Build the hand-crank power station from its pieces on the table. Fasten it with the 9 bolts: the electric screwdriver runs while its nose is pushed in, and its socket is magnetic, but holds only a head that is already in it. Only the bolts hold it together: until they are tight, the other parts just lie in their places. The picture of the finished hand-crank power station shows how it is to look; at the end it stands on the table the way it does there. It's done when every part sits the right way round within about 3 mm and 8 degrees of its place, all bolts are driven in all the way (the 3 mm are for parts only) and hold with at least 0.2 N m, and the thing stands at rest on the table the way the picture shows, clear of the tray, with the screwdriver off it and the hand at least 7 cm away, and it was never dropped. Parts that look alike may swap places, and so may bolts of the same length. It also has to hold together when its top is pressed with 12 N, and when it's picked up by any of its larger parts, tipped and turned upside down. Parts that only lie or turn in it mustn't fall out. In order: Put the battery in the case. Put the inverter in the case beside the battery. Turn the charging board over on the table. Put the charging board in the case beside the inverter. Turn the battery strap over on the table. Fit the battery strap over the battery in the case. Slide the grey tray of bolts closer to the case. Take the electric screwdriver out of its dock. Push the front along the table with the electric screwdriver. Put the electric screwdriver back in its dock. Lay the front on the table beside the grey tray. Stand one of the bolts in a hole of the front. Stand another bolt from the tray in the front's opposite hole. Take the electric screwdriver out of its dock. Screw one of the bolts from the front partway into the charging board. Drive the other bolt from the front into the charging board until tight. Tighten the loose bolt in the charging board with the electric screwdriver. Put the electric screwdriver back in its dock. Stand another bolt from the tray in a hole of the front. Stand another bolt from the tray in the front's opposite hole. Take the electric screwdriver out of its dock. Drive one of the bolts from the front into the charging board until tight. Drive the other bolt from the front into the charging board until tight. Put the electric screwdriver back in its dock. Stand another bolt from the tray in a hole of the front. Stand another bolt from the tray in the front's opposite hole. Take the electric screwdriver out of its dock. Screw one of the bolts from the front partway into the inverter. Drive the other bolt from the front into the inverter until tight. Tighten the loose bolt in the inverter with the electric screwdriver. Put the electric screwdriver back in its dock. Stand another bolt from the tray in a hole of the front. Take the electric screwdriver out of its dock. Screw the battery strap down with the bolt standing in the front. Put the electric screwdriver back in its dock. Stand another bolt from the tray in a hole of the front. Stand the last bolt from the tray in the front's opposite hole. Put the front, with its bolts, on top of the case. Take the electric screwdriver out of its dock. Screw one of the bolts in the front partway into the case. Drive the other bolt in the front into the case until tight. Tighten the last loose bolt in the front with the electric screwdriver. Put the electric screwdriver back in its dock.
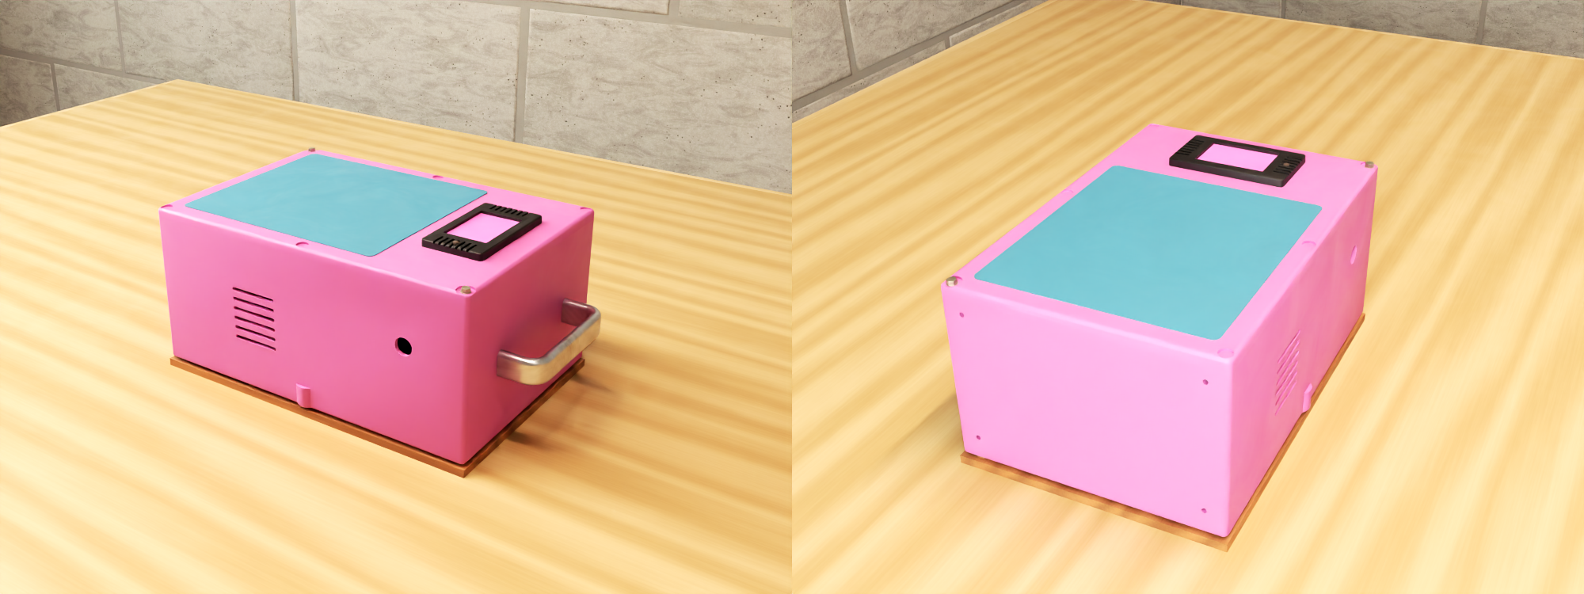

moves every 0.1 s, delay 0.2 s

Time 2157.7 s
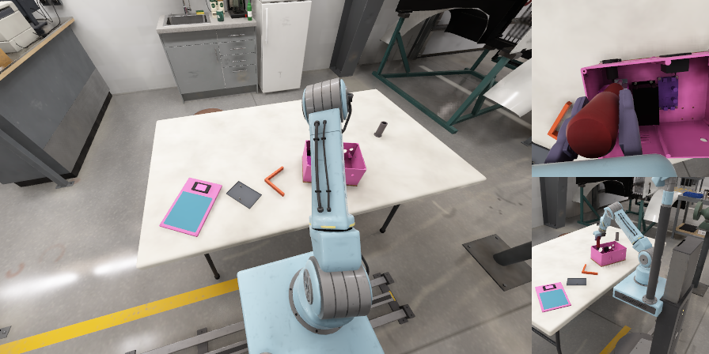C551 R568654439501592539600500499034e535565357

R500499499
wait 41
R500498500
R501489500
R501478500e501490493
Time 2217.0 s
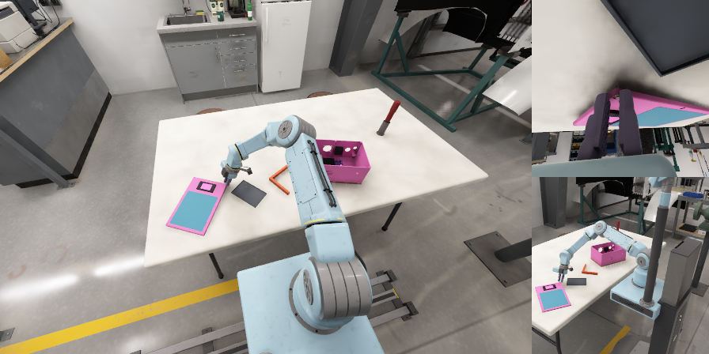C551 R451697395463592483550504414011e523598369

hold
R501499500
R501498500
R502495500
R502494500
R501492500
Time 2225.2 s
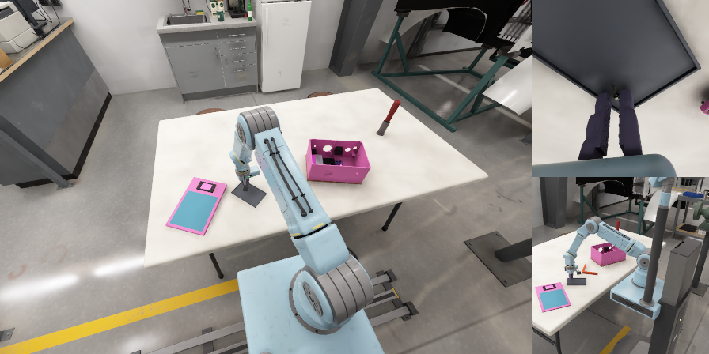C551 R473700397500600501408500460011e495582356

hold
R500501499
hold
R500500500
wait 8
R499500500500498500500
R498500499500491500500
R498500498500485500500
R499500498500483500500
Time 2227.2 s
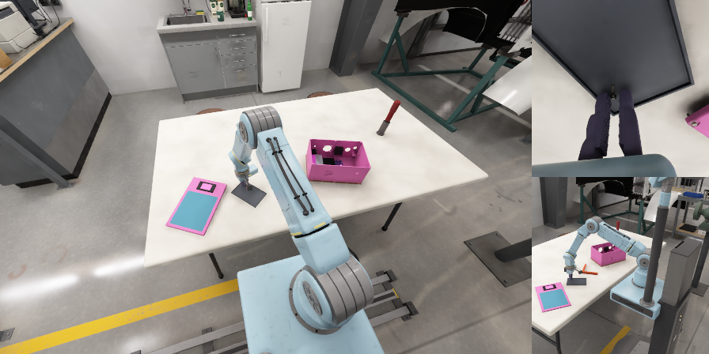C551 R472700396500600501424500435011e497582357

R500500497500482500500
R499500497500482500500
R500499498500484500500
R500494499500493500500
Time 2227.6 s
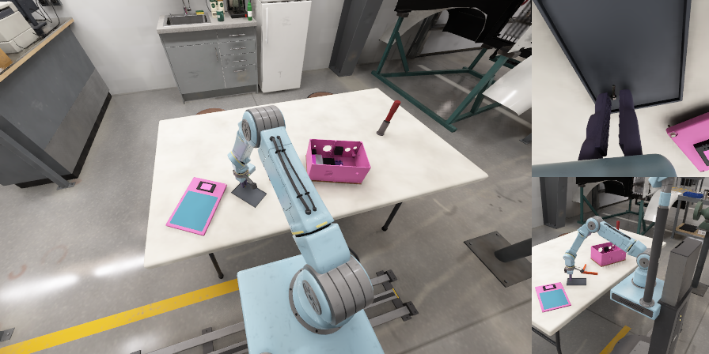C551 R472700395500600500444500417011e499581357

R500490500500502500500
R500489501500506500500
R500490501500506500500
R500490500500506500500
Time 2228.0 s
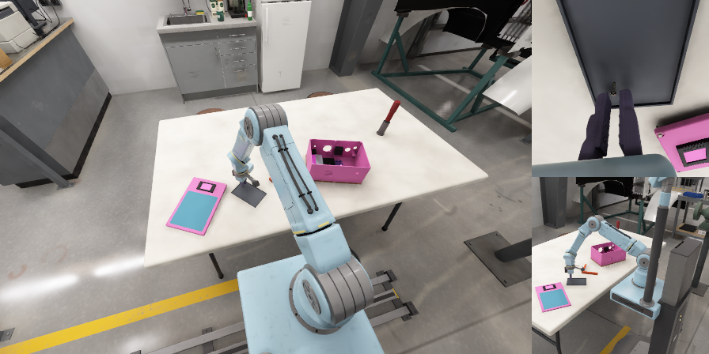C551 R472697394500600500450500413011e500579357

R500490500500506500500
hold
hold
hold
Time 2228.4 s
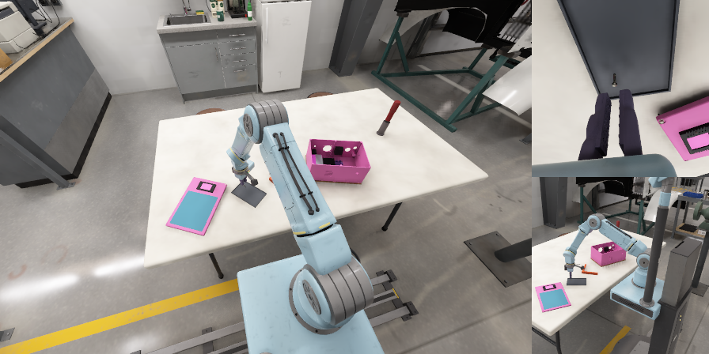C551 R472693395500600501443500418011e500576355

hold
hold
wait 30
R499499501496502497500
R498499502492503492500
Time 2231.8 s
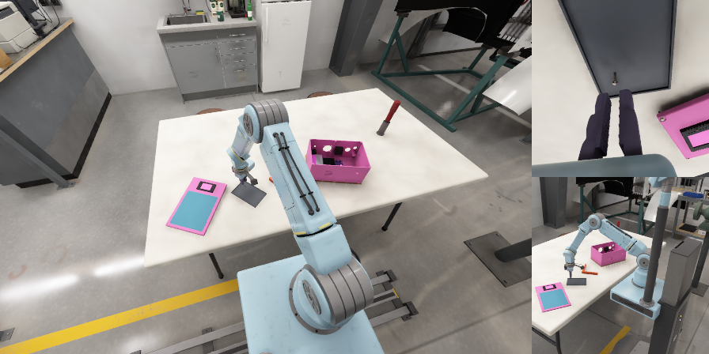C551 R472693395500600500443500418011e500576355

R497499503488505488500
R497498503486506486500
R497497504486506485500
R497497503487506485500
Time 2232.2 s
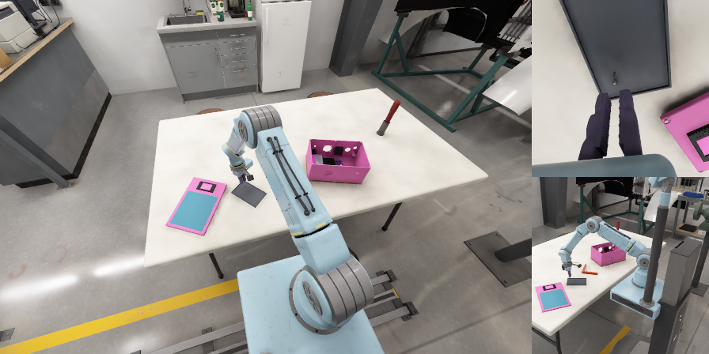C551 R471692396515598484437497422011e494584356

R497497503487506485500
R498497503488505486500
R498498502489504487500
R498499502490504488500
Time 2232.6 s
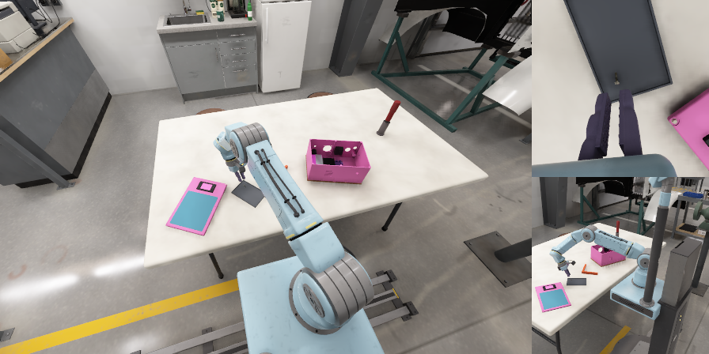C551 R470691397533587464430497429011e487600357

R498502501492503490500
R500508499494503492500
R503510497495502494500
R503507498
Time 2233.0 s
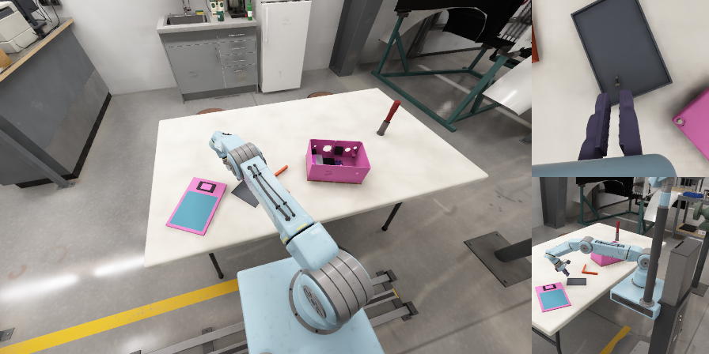C551 R469692398543576452426500433011e483619357

hold
R500500500
hold
hold
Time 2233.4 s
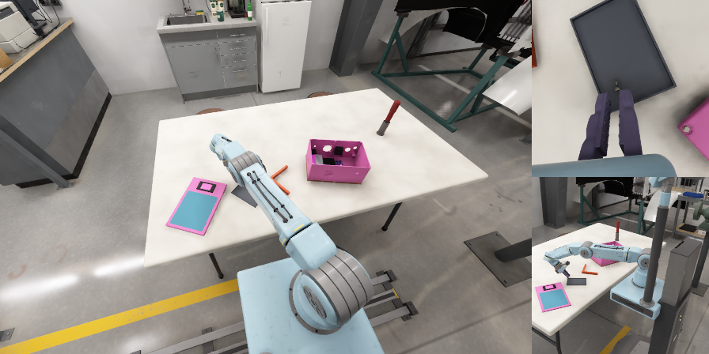C551 R469693397544575450426500433011e483624357

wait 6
R501501500
R502502498
R502504497
R502504497
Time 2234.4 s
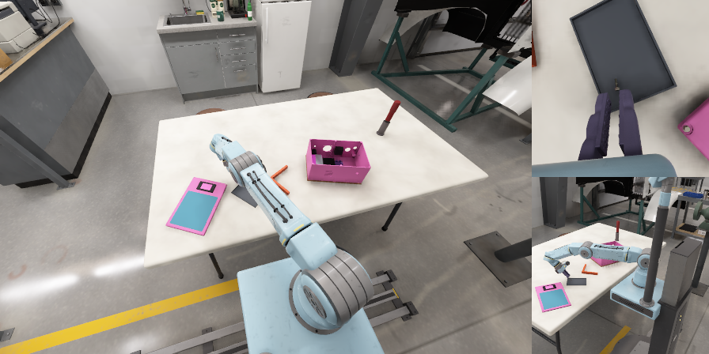C551 R470694397545574450426500433011e483623357

R503504498
R503504498
R503504497
R503504497
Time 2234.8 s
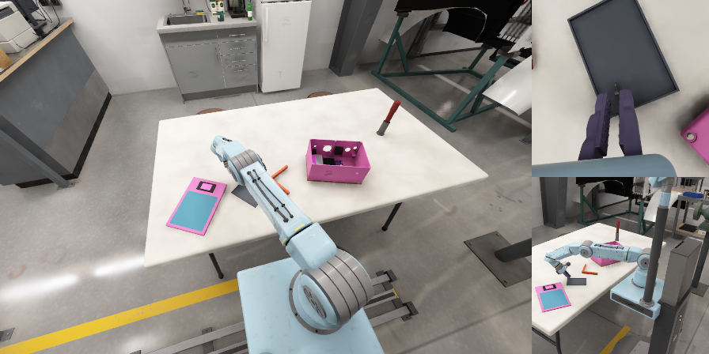C551 R471696396545575450426500433011e484622357

R503504498
R503505498
R502504499
R502504499
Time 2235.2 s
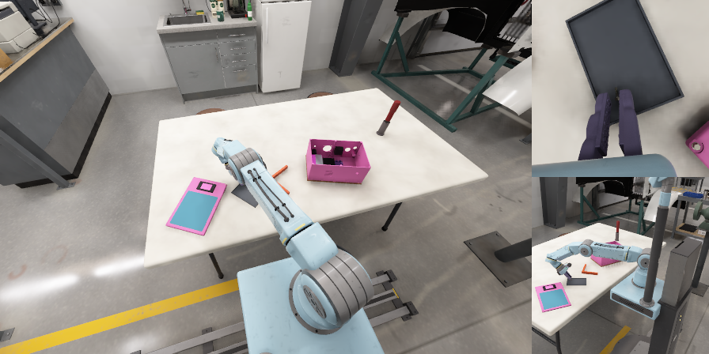C551 R472697395545574450426500433011e484620357

R501505499
R500504499
R500503500
hold
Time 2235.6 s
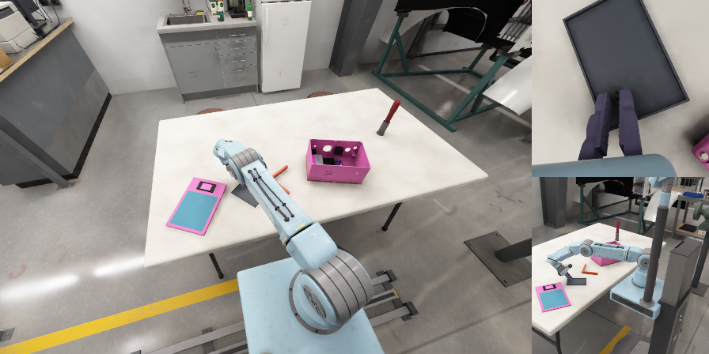C551 R473699394544575450426500433011e484621357

R500501500
R500501500
R500502500
R500500500
hold
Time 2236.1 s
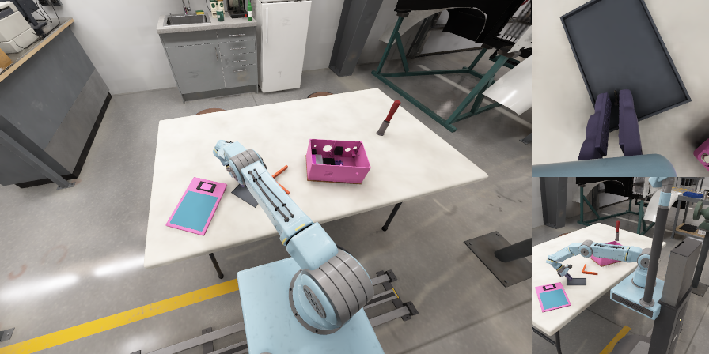C551 R473700394545575450426500433011e484622358

hold
hold
hold
hold
hold
R500500500500500500489
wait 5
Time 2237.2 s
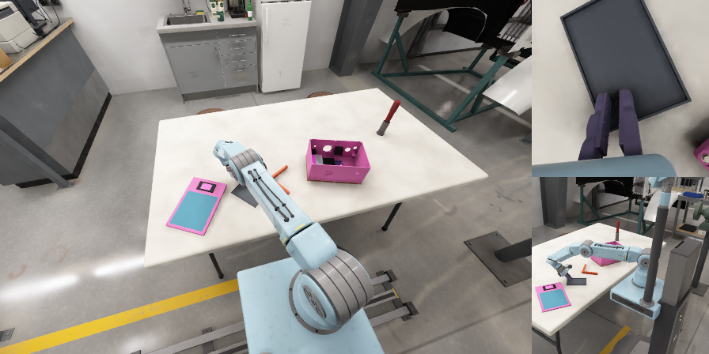C551 R473700394545575450426500433008e484622357

hold
hold
hold
hold
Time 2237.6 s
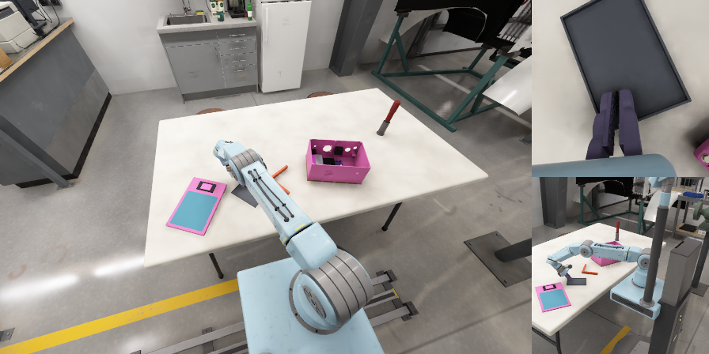C551 R473700394545575450426500433005e484622357

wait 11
R500497501
R500491501
R498485499501501499500
R492480494504503499500
R482481488508506498500
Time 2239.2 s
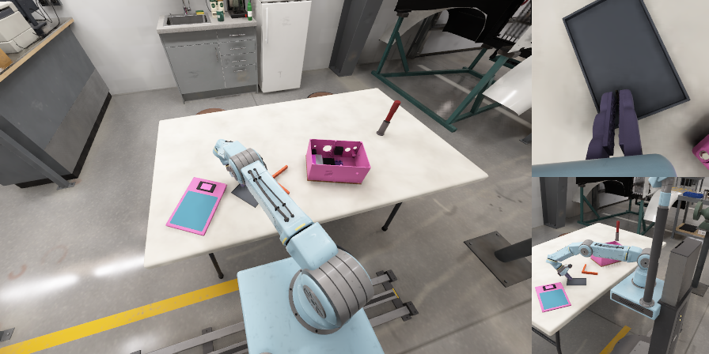C551 R473697394544575450426500433006e484618357

R469486480514510497500
R459493474519514497500
R454497472521517498500
R455499473520518498500
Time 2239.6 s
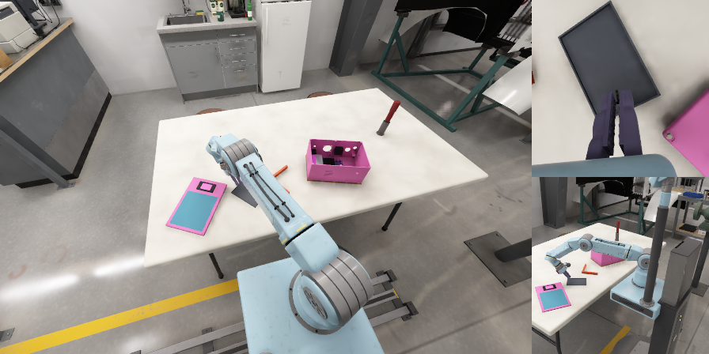C551 R463691388542580458418513444006e476603351

R454499473519518499500
R453498473519518500500
R452498473520519501500
R452499472519520502500
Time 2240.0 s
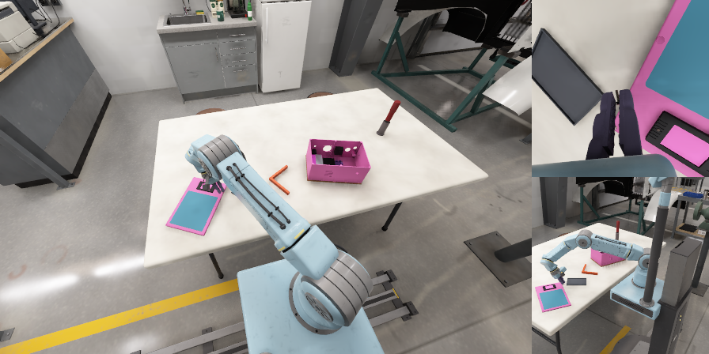C551 R443690376534590473408527473006e465593338

R454499472518520503500
R456500473517520504500
R456500472517520504500
R455498471517520505500
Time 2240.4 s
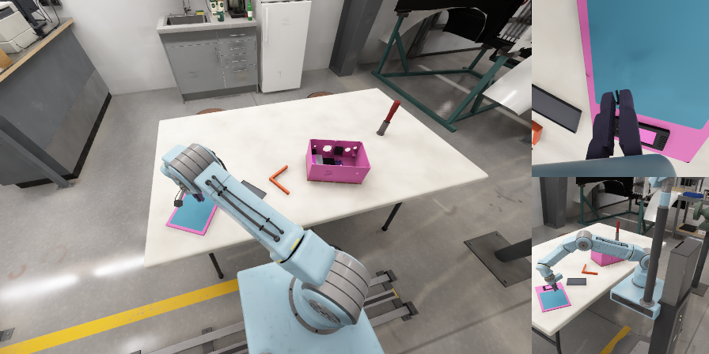C551 R422690364526596490404527509006e453590322

R455498472517520507500
R456499474516520508500
R460501476513518507500
R467505480510514506500
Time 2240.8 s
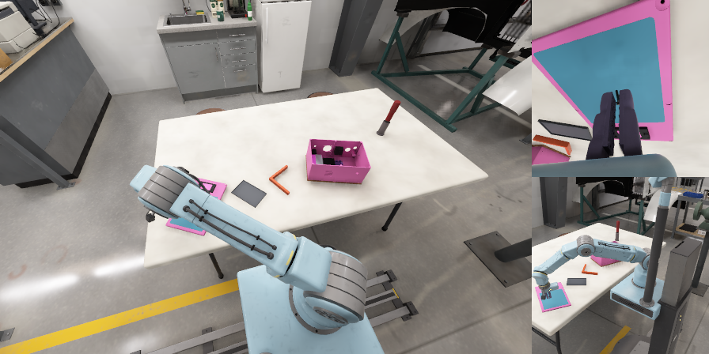C551 R403689352517598508410512542006e444591304

R479510488507509504500
R490511495504505503500
R496506499
hold
